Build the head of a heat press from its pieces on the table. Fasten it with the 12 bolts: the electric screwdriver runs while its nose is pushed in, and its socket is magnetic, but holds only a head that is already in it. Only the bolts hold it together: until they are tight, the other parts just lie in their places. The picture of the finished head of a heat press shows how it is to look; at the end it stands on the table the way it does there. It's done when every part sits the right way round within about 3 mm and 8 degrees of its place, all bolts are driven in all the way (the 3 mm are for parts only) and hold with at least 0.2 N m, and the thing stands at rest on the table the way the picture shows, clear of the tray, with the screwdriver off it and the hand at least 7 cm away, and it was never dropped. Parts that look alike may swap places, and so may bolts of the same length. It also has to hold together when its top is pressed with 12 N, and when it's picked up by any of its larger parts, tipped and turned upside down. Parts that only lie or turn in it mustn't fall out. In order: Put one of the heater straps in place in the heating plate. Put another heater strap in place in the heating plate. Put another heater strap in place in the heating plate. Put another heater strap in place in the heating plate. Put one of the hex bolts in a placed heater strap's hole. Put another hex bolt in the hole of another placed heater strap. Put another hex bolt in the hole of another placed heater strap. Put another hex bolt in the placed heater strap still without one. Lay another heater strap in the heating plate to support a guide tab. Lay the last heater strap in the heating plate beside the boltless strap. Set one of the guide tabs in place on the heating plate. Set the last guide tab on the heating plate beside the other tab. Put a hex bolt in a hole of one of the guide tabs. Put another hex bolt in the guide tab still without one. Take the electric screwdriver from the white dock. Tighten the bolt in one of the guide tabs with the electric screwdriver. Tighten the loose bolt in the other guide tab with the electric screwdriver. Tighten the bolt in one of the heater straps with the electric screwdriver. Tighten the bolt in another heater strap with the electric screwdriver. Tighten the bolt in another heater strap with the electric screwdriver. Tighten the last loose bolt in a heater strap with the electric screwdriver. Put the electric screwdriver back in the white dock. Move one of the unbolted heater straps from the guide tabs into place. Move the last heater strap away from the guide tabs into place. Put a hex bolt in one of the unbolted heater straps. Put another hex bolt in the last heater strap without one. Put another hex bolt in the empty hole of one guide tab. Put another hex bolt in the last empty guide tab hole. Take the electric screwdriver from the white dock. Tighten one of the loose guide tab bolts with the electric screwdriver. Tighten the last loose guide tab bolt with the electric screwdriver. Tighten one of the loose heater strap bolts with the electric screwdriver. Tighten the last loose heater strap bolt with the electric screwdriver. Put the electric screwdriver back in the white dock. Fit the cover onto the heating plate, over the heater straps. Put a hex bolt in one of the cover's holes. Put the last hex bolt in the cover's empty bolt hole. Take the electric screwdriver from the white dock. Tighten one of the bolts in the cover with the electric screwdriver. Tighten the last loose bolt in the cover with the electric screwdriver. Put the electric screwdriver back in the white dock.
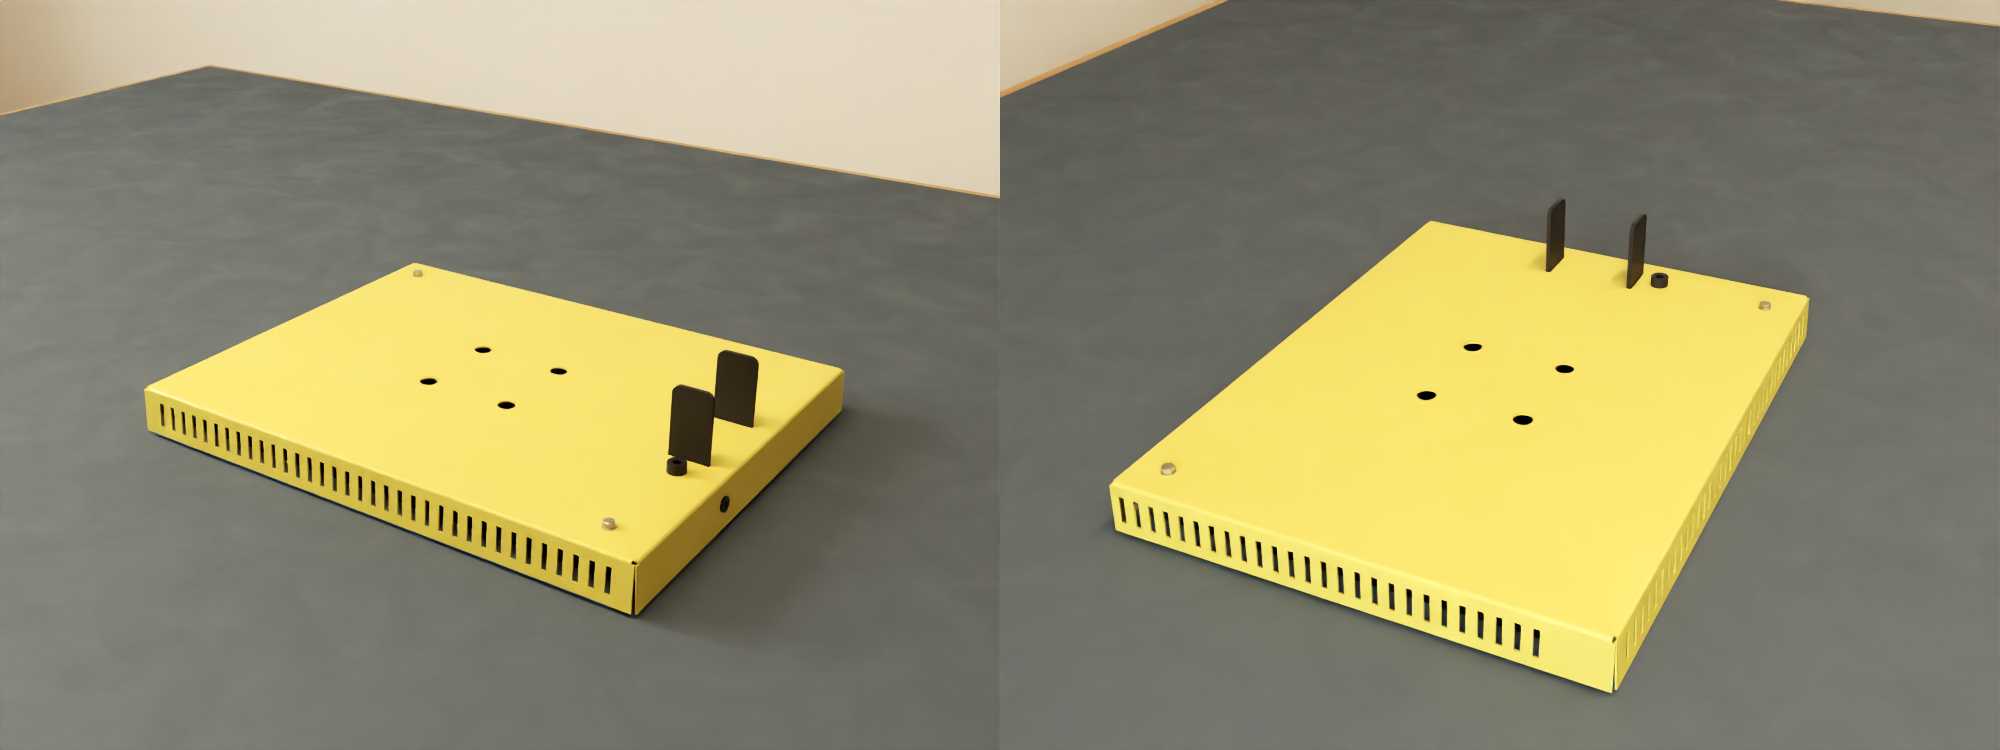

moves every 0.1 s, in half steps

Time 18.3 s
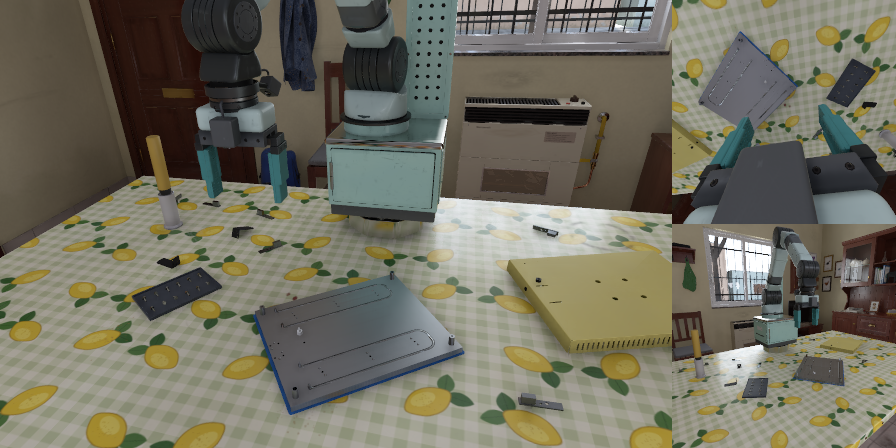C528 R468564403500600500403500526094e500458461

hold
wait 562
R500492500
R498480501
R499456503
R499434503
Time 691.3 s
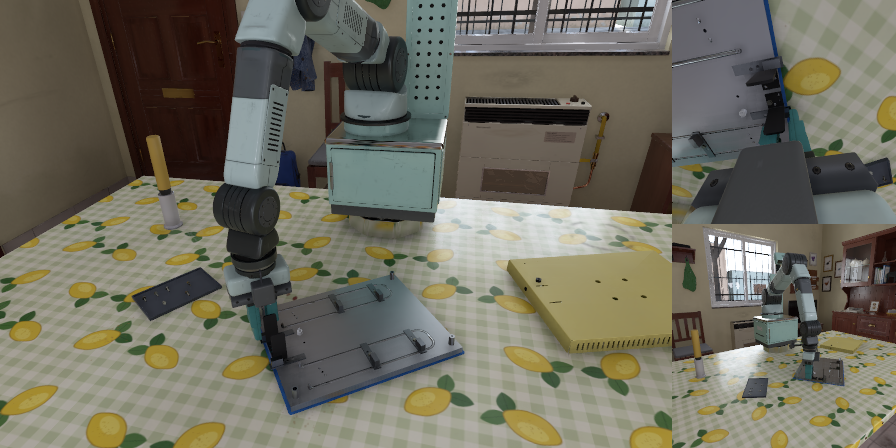C528 R468625398500600500407500462017e486495433

R498492505
R495486509
R497482512500494500500
R498480514500484500500
R504480514500466500500
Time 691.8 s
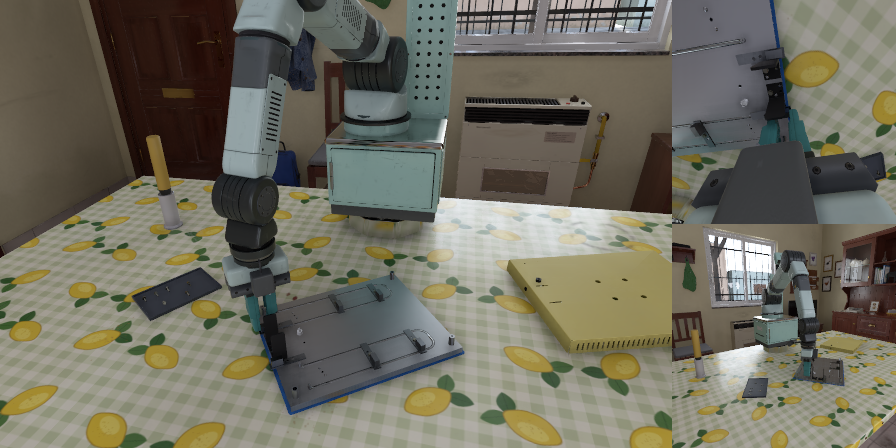C528 R467622400500600500409500459017e486491436

R510484513500444500500
R520488511500422500500
R525492511502404499500
R527494512502394499500
R526494510500392500500
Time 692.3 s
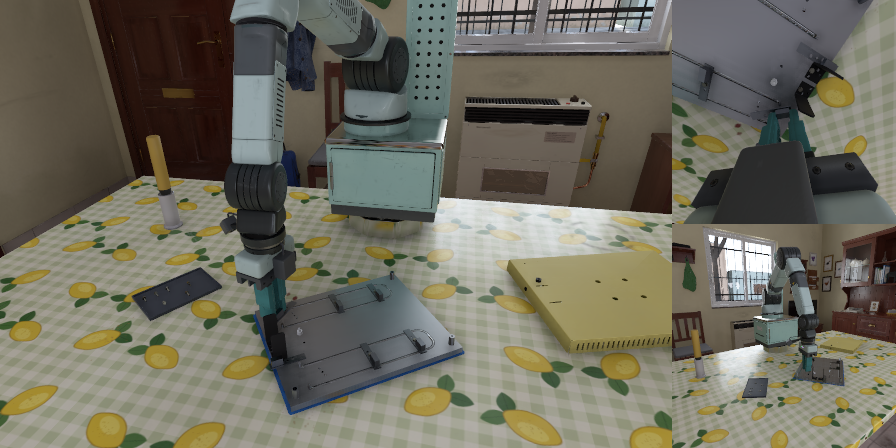C528 R472618403500600500459500409017e482487440

R528496509499396498500
R526498508500408500500
R521504508500424500500
R515512504500446500500
R508518503500470500500
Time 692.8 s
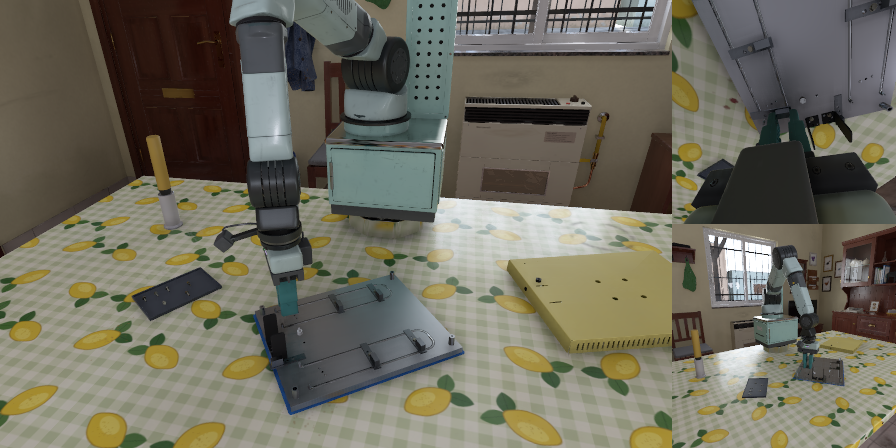C528 R478618405500600500532500405017e479487442

R504520500500488500500
R501518502
R500514500500500500500
hold
hold
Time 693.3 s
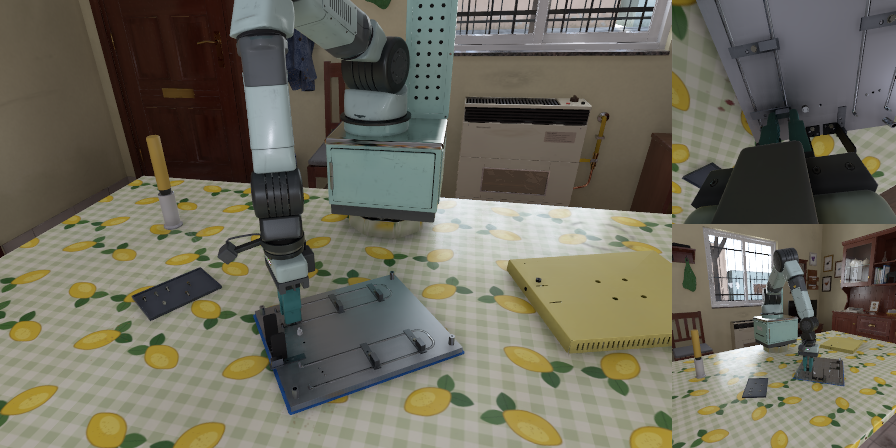C528 R478622405500600500537500407017e479490441

hold
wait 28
R500502500
R500504500
R501506502498498501500
R501508502
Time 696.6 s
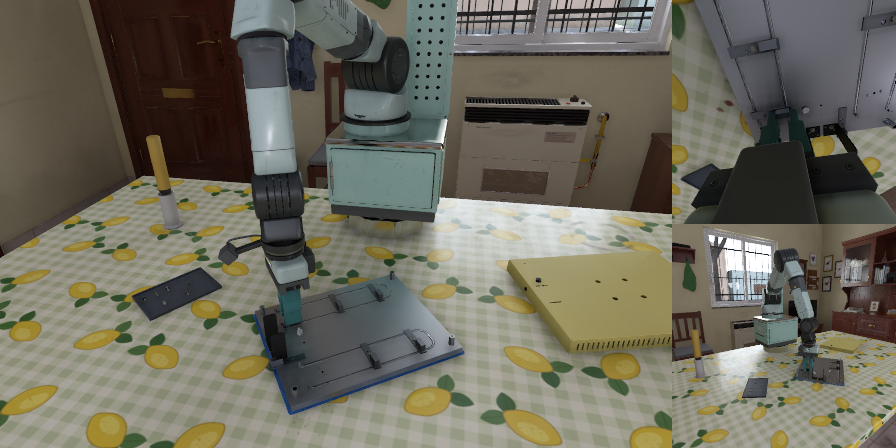C528 R478623405500600499538499407017e479490440

R499508503
R500506500
R500506500
R500506500
hold
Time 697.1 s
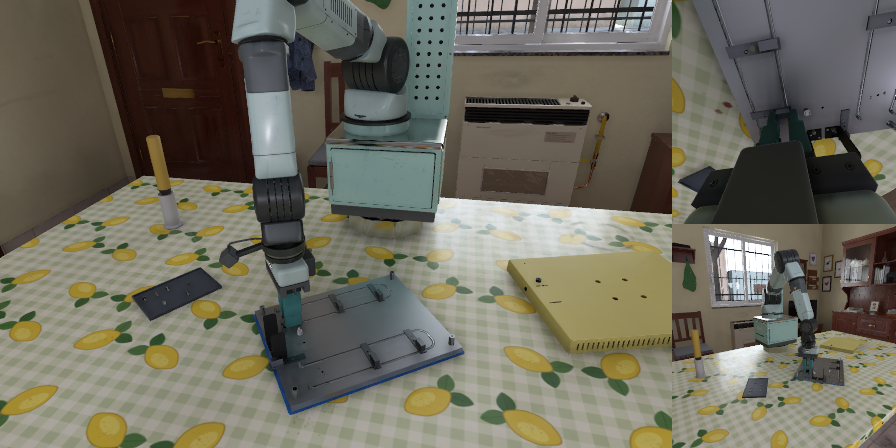C528 R478625405500600499538499407017e479491439

hold
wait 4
R500504500501500502514
R500502500501500502508
hold
hold
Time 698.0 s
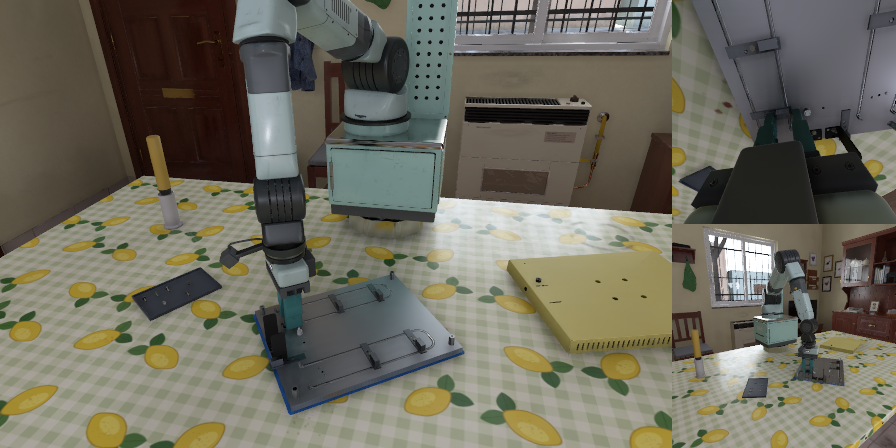C528 R478625405499600500538500407025e480492439

hold
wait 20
R500498500
R500496500
R500488500
R500482500
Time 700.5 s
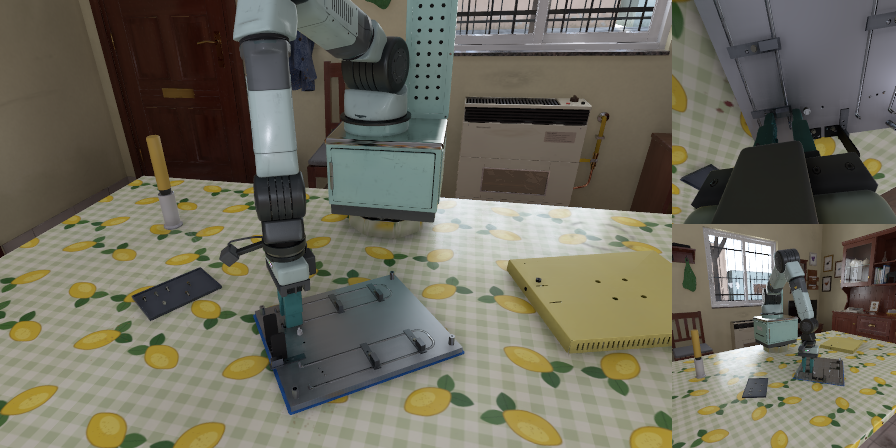C528 R478623405499600500538500407025e480491439

R499470498500508500500
R498460496500520500504e509468516
R499446494499538498500
R500436489499560498500
R500432485500580500497
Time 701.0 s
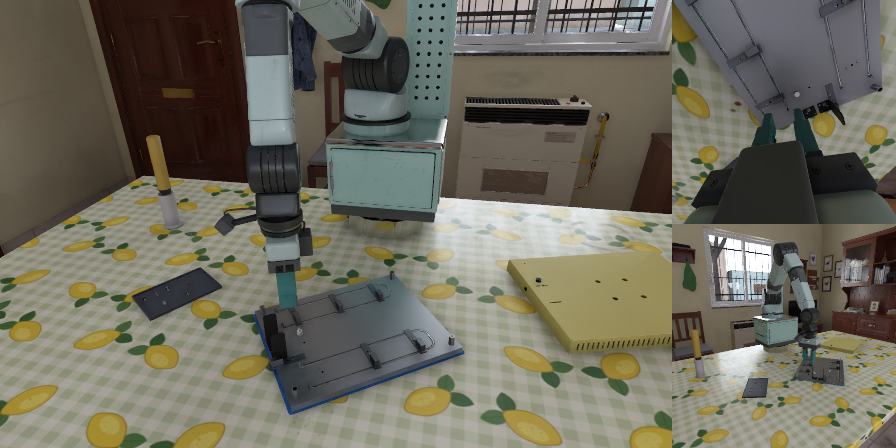C528 R478611404500600499506499400029e482482444

R500434480500592500500
R500438480499600498500
R498448481499602498500
R500460480500600500500
R499468478500600500500
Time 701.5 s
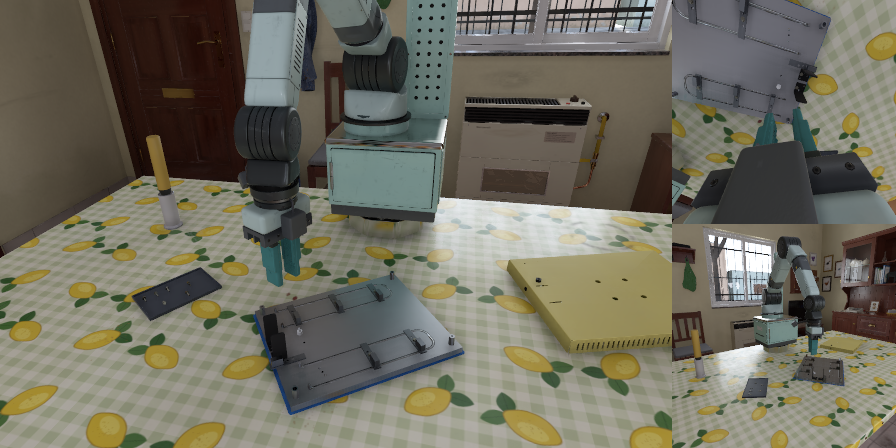C528 R478597399499600500427499432026e492474446

R498472477500604500500
R497478477499602498500
R497482477499602498500e543502483
R497486477500602500500
R499490478500600500500
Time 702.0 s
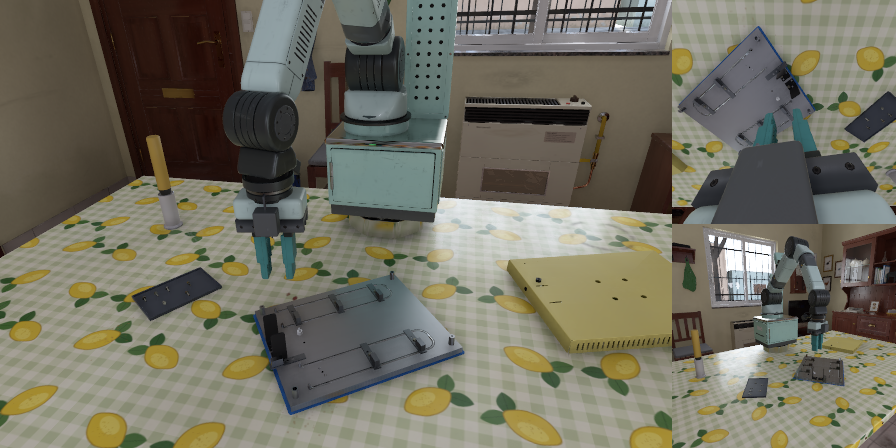C528 R477592393500600500401500515026e503473442

R497492479500604500500
R497492479500604500500
R497492479500602500500
R497496479498600501500
R497498479498600501500
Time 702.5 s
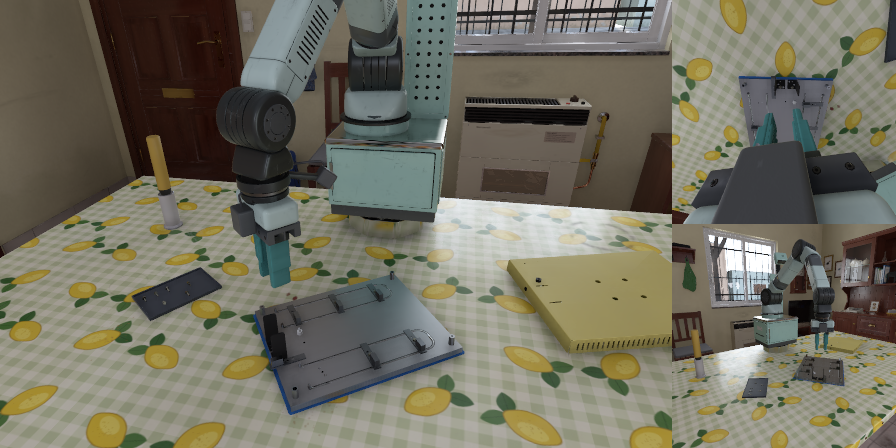C528 R477590388500600500452500587026e512476437

R498504481500602500500
R497510479499604498500
R497518479499602498500
R497524479500602500500
R497532479500602500500
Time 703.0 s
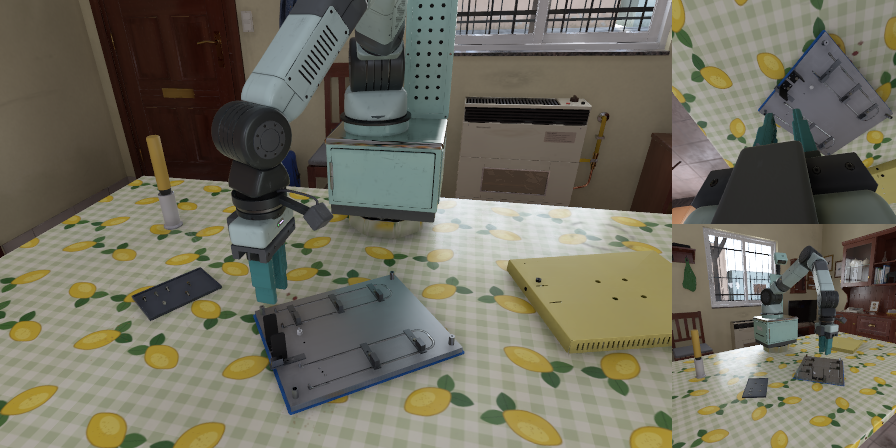C528 R476594382500600500539500592026e519484431

R497542477500602500500
R497550479500594500500
R499554483500584500500
R501550487498564501500
R500544491498544501500
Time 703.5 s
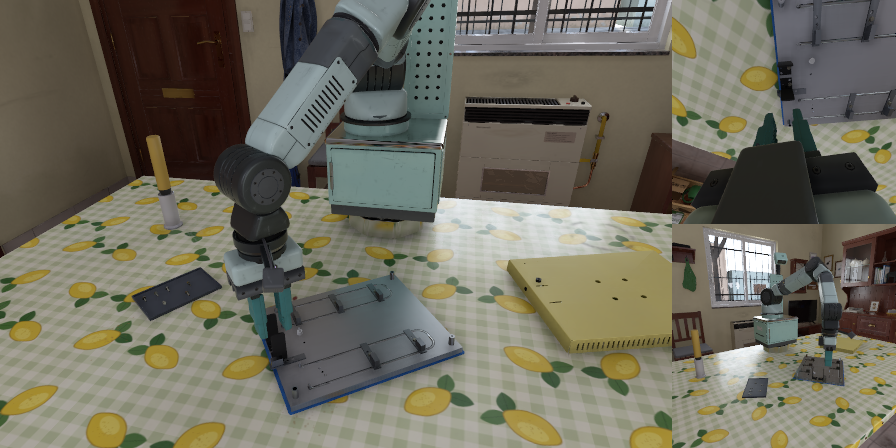C528 R476607378501600500590500543026e523498424

R498534496500524500500
R499524498
R500516500
R500510500
hold
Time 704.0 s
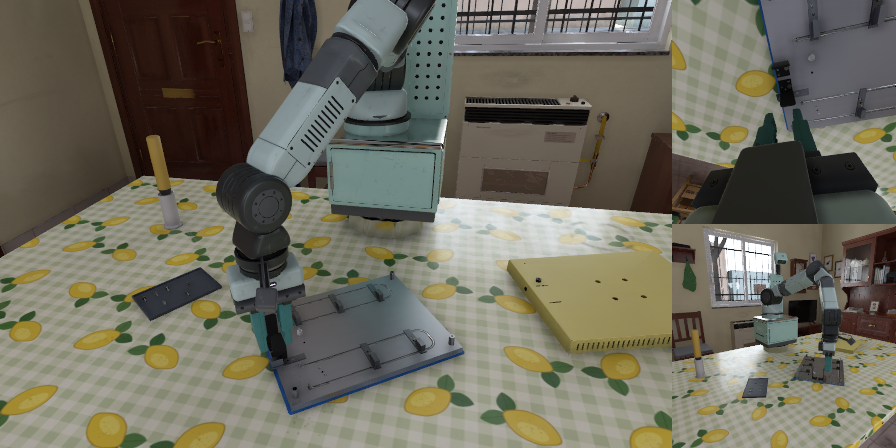C528 R476612378501600500593499537026e522503422

hold
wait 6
R500504500
R500510500
R500518500
R500526500
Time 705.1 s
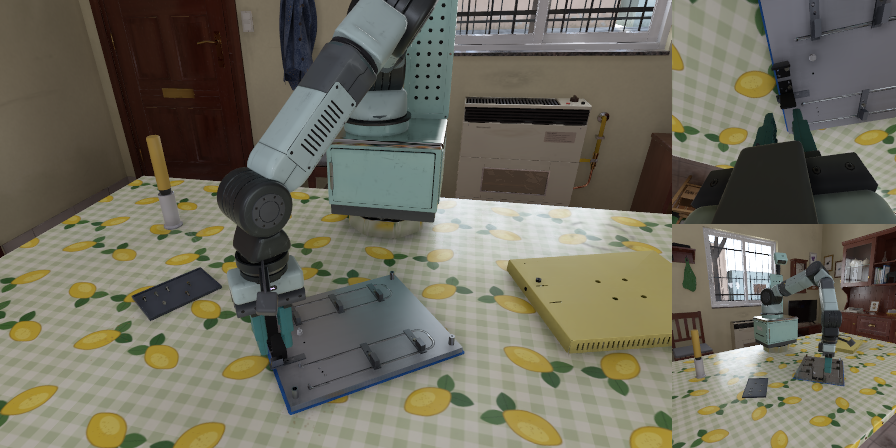C528 R476614378501600500593499537026e522504421

R500532500
R502534499
R502532499
R500528500
R500526500
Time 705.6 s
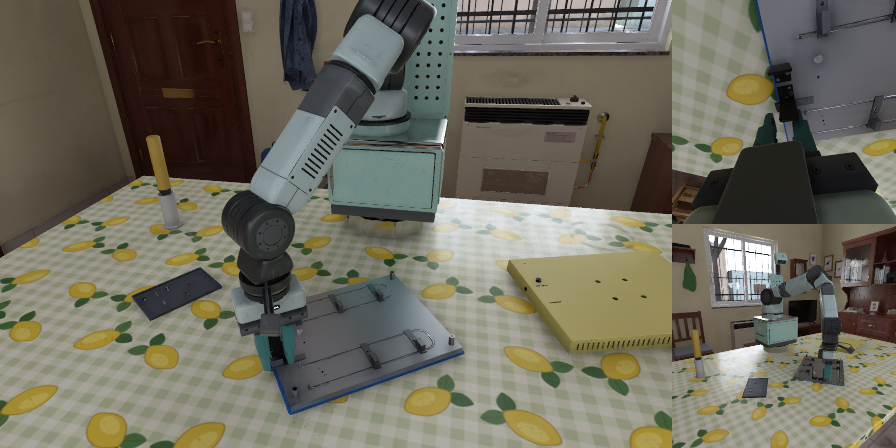C528 R476622378501600500593499537026e520509420

R500518500
R501510497
R500506500
hold
R501502502
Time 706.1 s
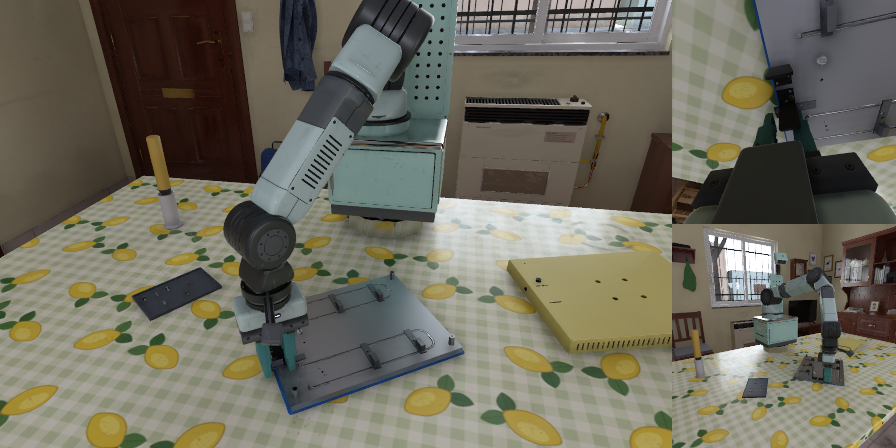C528 R476625378501600500593499537026e520511419

hold
R500500500500500500474
hold
hold
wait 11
R501498497
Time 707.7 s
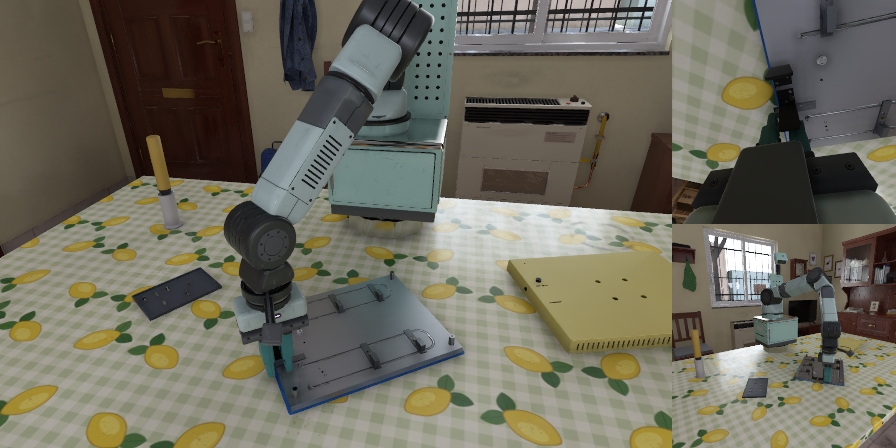C528 R476625378501600500593499537017e520511419

R501496497
R502490495
R505484491
R510480487500492500500
R514478487500482500500e516492502
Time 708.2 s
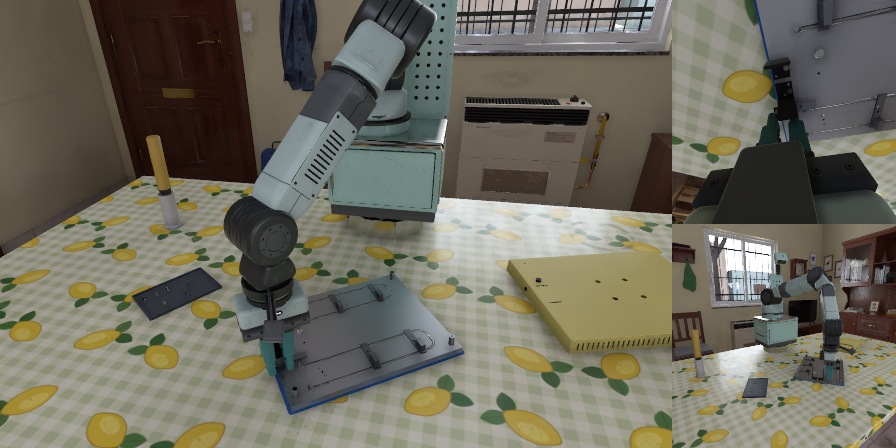C528 R477622376501600500592499539017e521510419

R521482488500462500500
R529486492500438500500
R537490495500416500500
R543492498500402500500
R548494500500392500500
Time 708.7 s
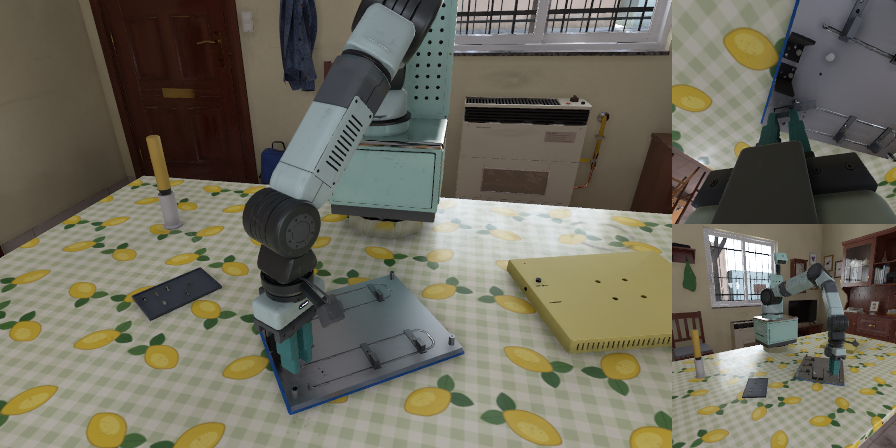C528 R485618374500600500555500584017e523505421

R548494500500392500500
R546496499500398500500
R540498497500406500500
R530508500502428499500
R520514500500452500500
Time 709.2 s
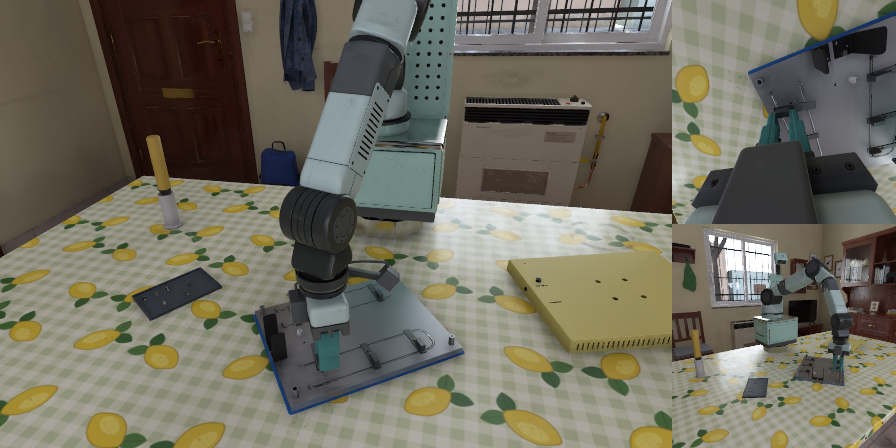C528 R496618374500600500474500597017e523500423

R512518501500474500500
R504520500
R502516499
R500510500
R500506500
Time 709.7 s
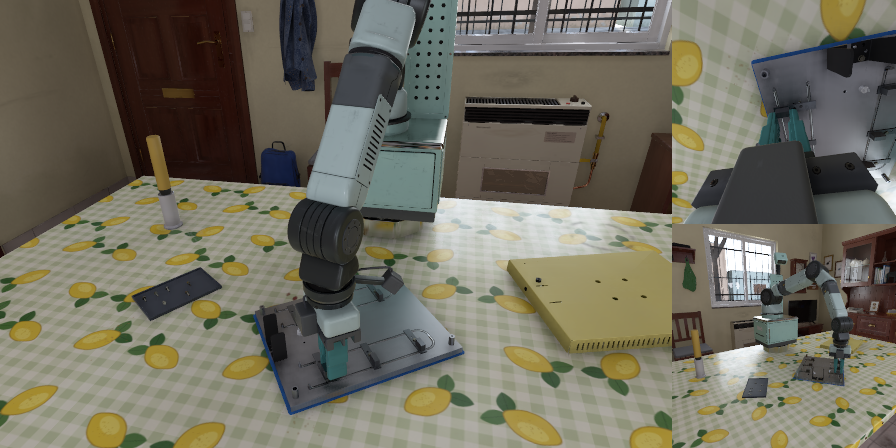C528 R497622374500600500463500593017e522502422

hold
hold
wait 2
R500498500500498500500
hold
hold
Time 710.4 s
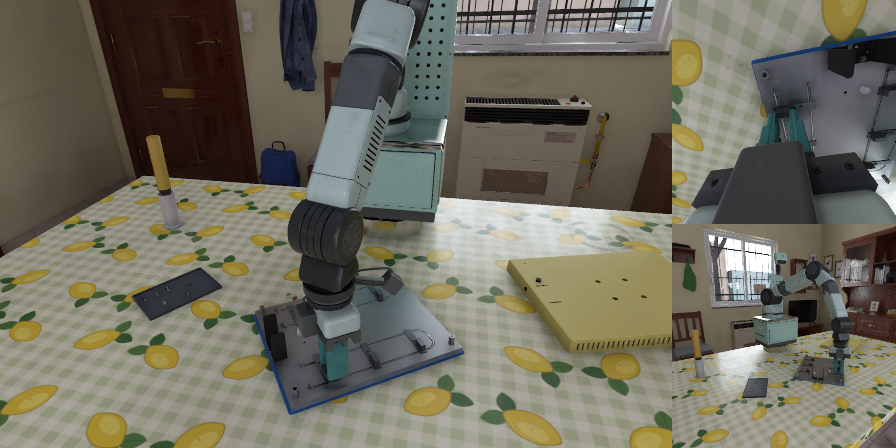C528 R497622374500600500462500593017e522502422

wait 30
R500502500
R500504500
R500506500
R500508500
R498508501498500501500
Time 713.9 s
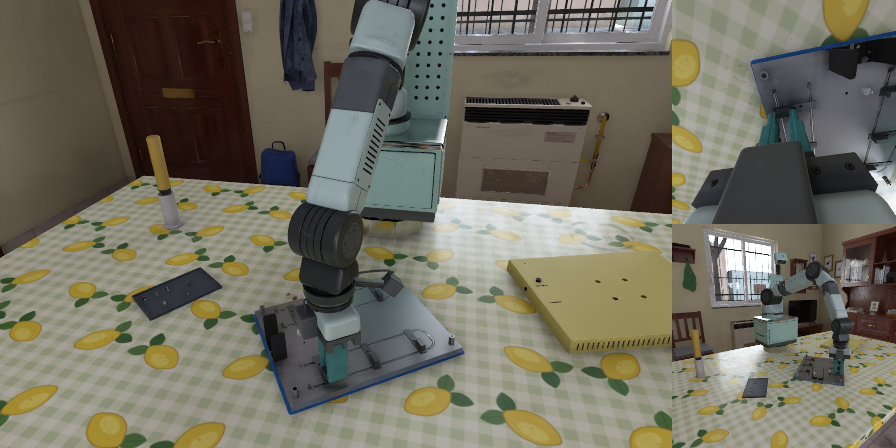C528 R497623374500600500462500593017e522503421

R498506501
R500504500
R502504499
R501504502
hold
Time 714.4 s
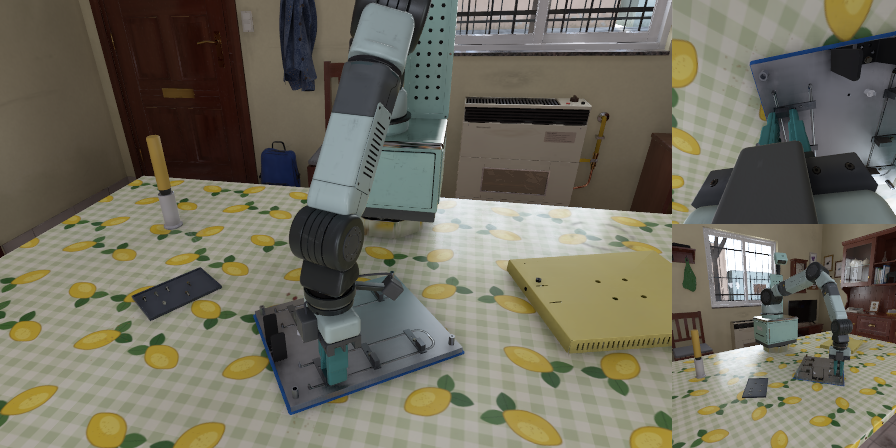C528 R497625374500600499462501593017e521504421

R500502500
R500502500
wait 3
R500502500500500500515
R500500500500500500508
hold
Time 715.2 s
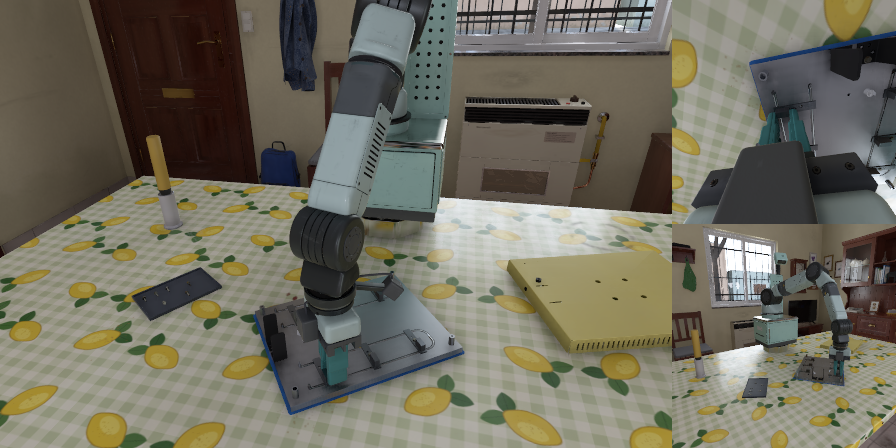C528 R497625374499600500462500593017e522504421

hold
hold
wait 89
R500496500
R500490500
R500484500
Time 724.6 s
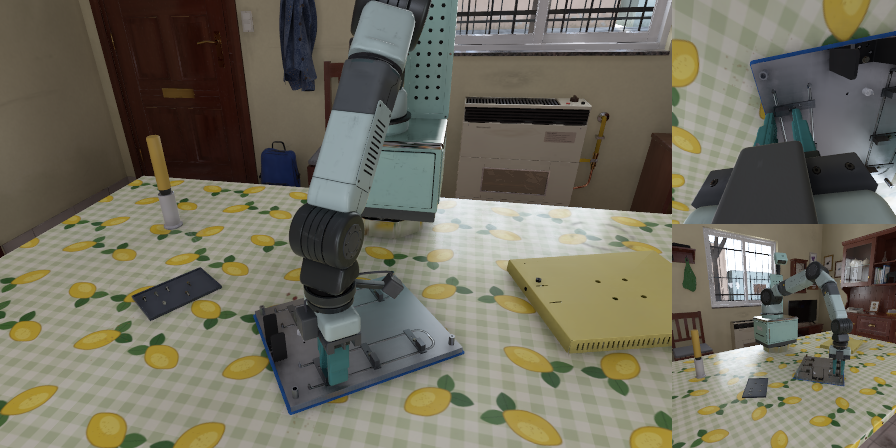C528 R497623374500600499462500593025e522503422

R494478501500502500500
R486468502500506500500
R467456506499514498504
R448448512498522496500
R427446519500532496500
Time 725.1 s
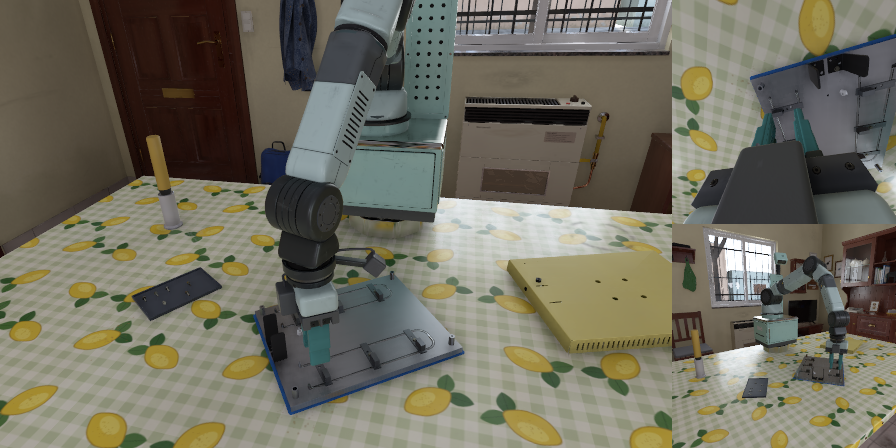C528 R489613376501600499474502596029e519496424

R410448524500538496497
R404456529500542496500
R400468536498544495500
R403478538498544495500
R407488541499542494500
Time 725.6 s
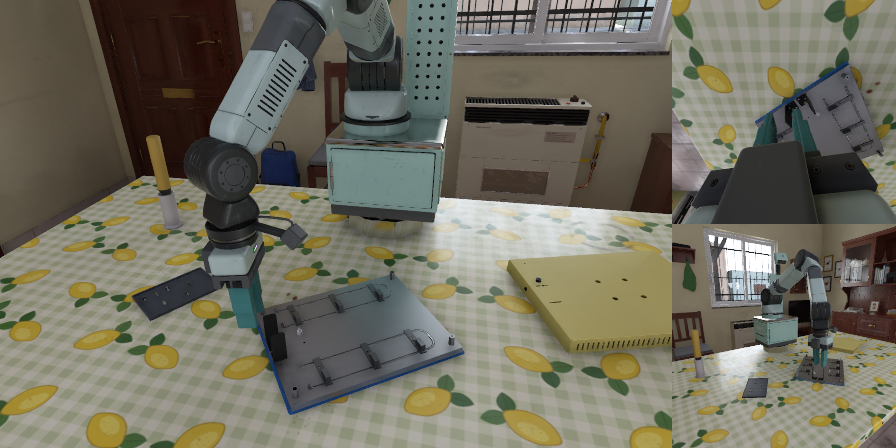C528 R467605383504600497507503600026e505490429

R408492543500542496500e450504511
R408496549498542496500
R412500552498542495500
R412506559498542495500
R416512563498542495500
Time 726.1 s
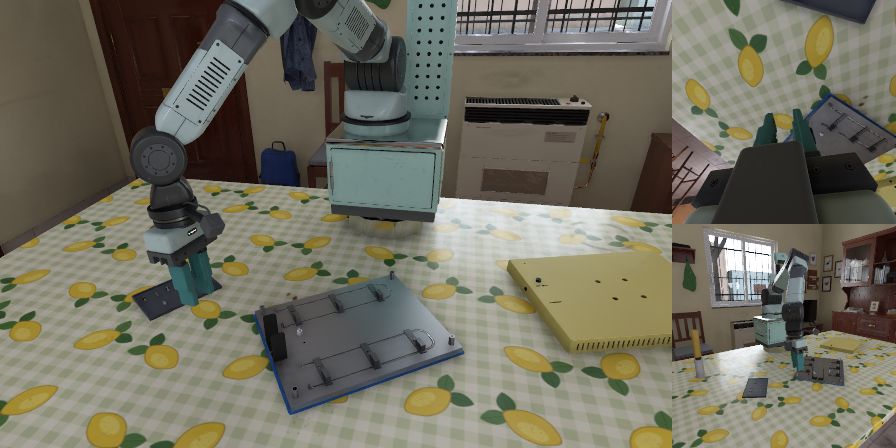C528 R444604396508599493544503590026e491491433

R417518565498542496500
R420526566500542496500
R421538570499542494500
R429546566498540495500
R438552562498536496500
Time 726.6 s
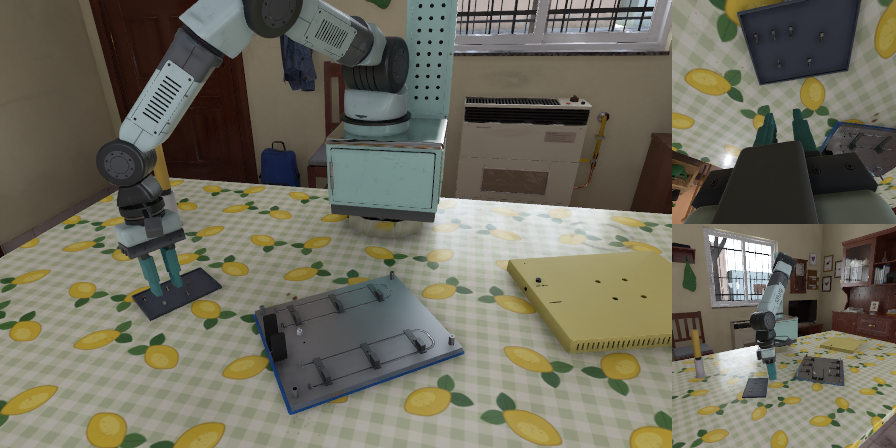C528 R424612413509599489574501568026e474497439

R452552554498530496500
R470544535499520498500
R483534521498512501500
R492526508
R497518503500502500500
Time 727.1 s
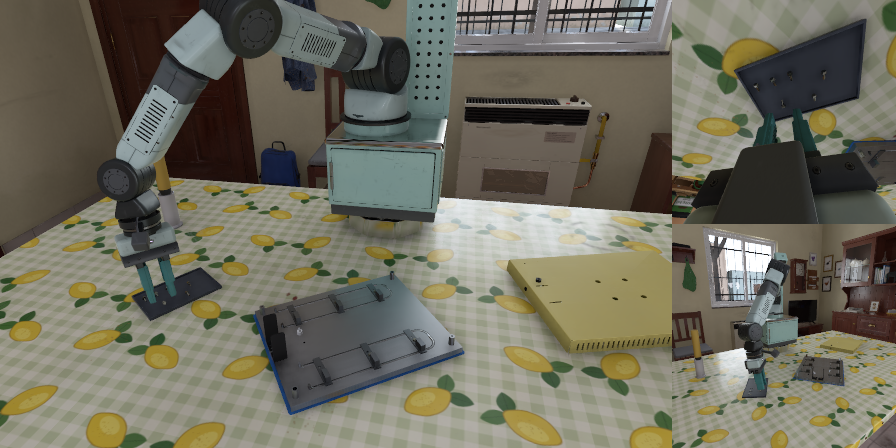C528 R416623422509599486584500554026e466505443

R502508499
R500504500
hold
hold
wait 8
R500500500500500500488
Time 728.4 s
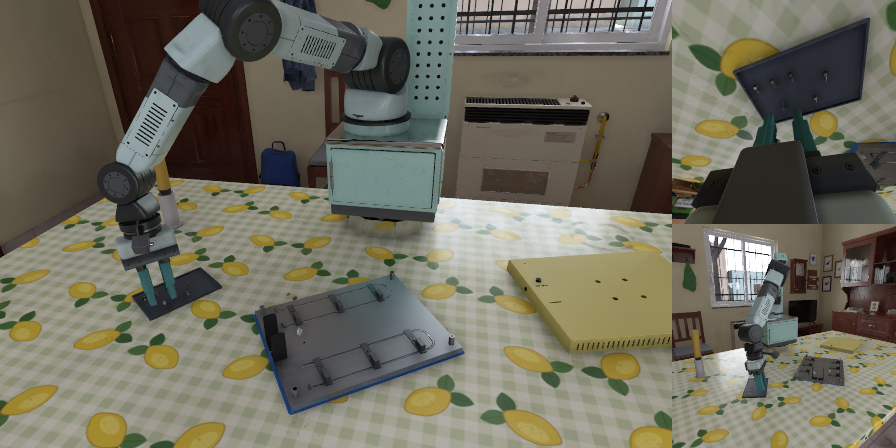C528 R416624422509599487584500554026e465506442

R500502500500498500500
R502504499
R503508501500496500500
R503512501500494500500e502512495
R502514499
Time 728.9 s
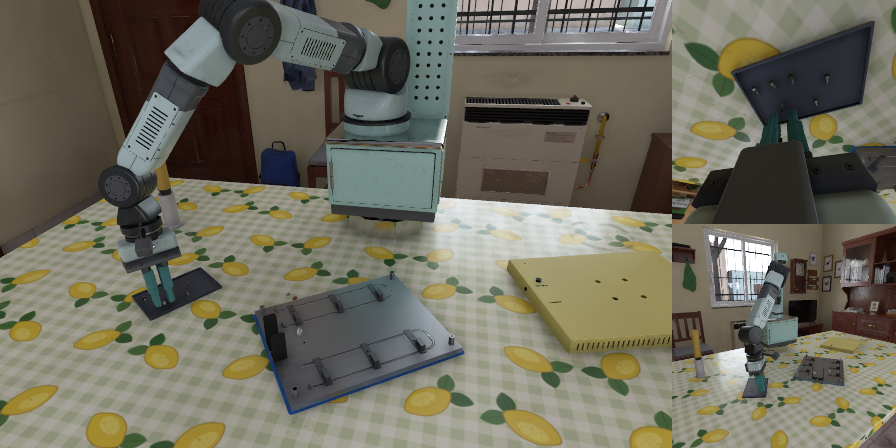C528 R416625422509599487582500557014e465507442

R501514497500496500500
R501510497
R502510499
hold
R500504500
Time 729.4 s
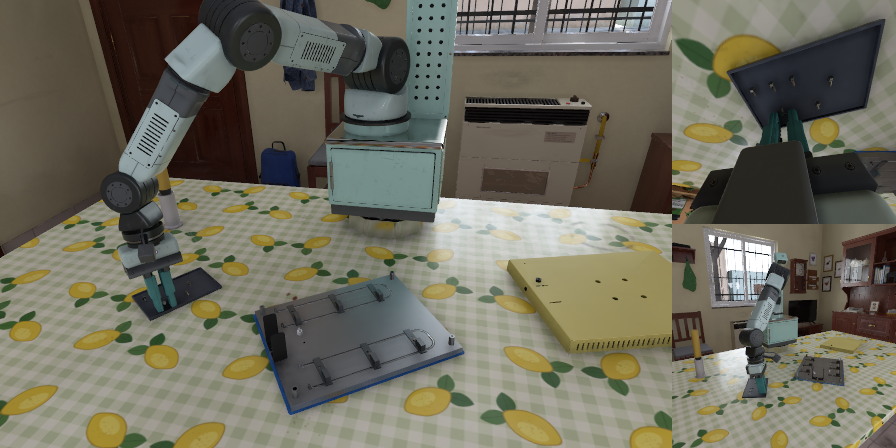C528 R417628421509599487581500558014e465509441

R500504500500500500486
hold
hold
hold
hold
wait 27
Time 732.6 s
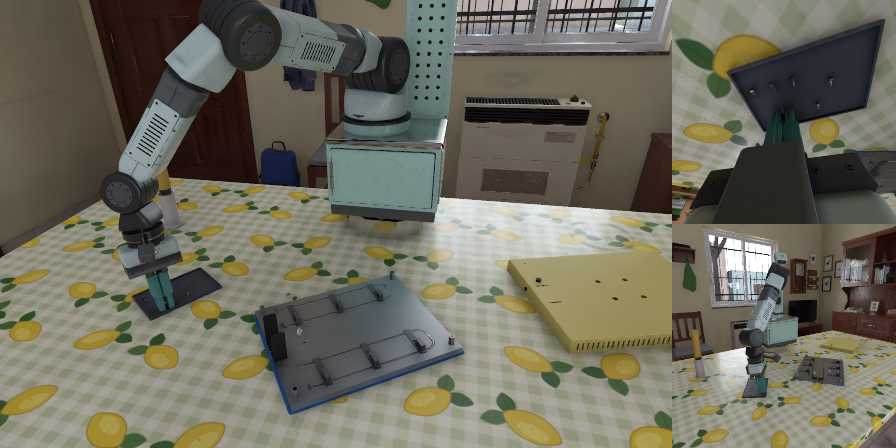C528 R417628421509599487581500558006e465509441

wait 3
R500502500
R498498501
R498494501
R503488501
R514480496497498503500
R526472489494496507500
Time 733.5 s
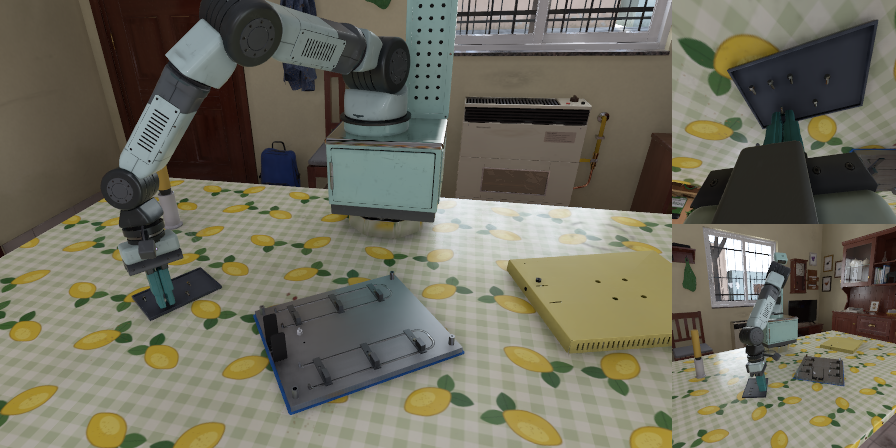C528 R417626422509599487581500558006e466507442

R548462479490492513500
R570454469488486518500
R588450466484484523500
R592452470482482523500
R574462480484486518500
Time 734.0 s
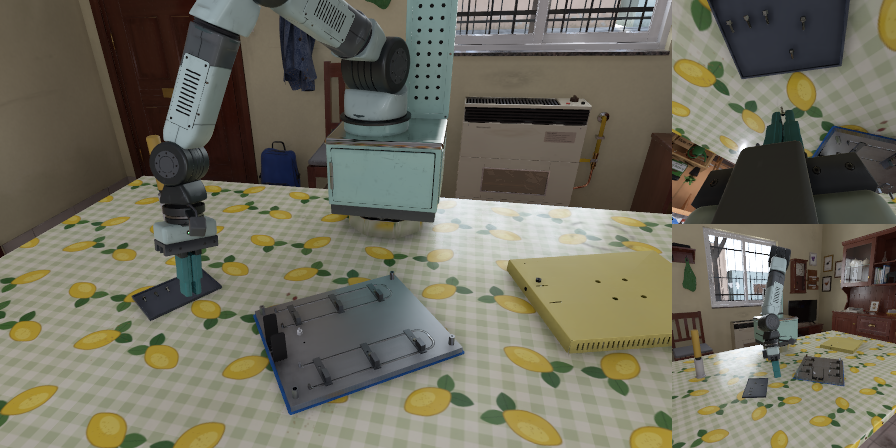C528 R435614414494597475572521566006e473486448

R548478490491490510500e474462555
R532498499495494504500
R529504500496496502500
R523494498497496503500e413518595
R519488494495496504500
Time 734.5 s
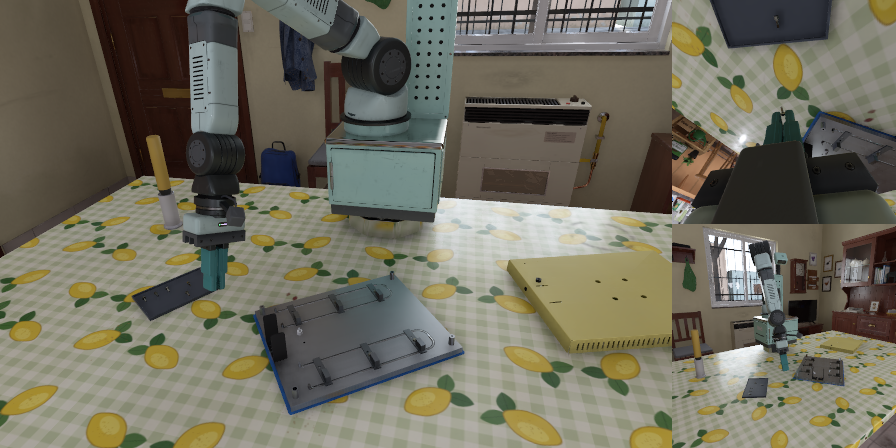C528 R445612413490595469567529569006e459483467

R521490493493496505500
R523494492493496505500
R524494494495496504500
R524494494495496504500
R533494494495494504500
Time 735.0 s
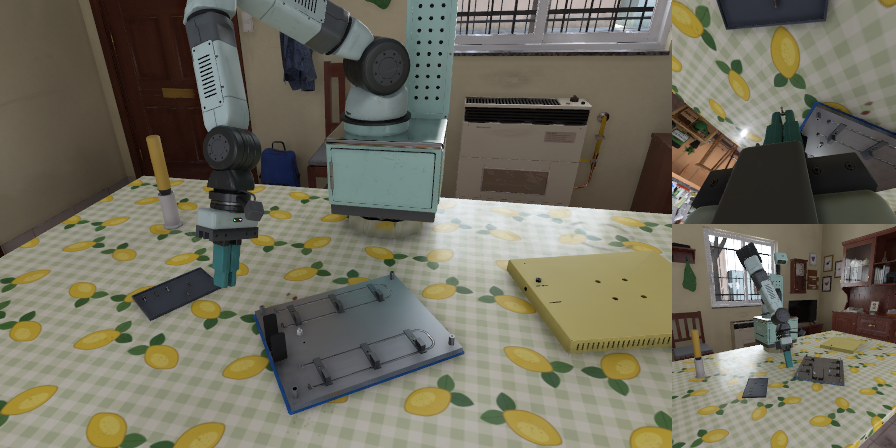C528 R450609412487593465563535569006e452486476

R561490495492488508500
R595486497491480509500
R614486504490476502500
R616488510490474491500e482520514
R617492516487470475500
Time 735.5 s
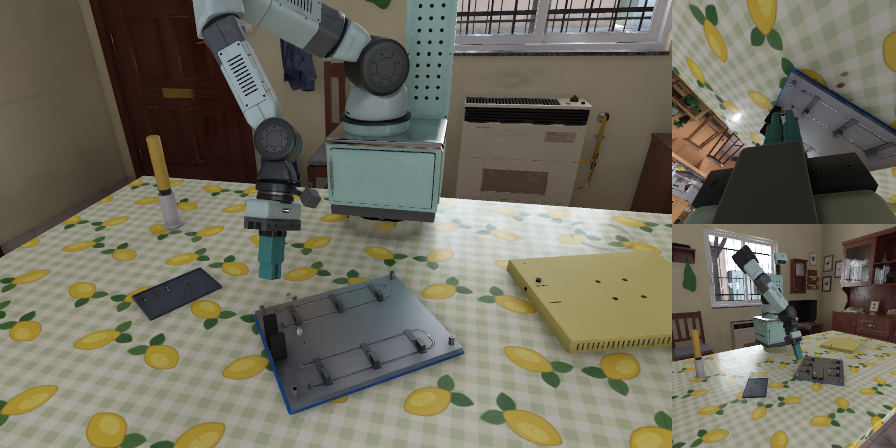C528 R473606412491589456550542576006e448490479

R619494522483466462500
R618496529484462448500
R616496534489460439500
R608498542497458434500
R605504550503456429500
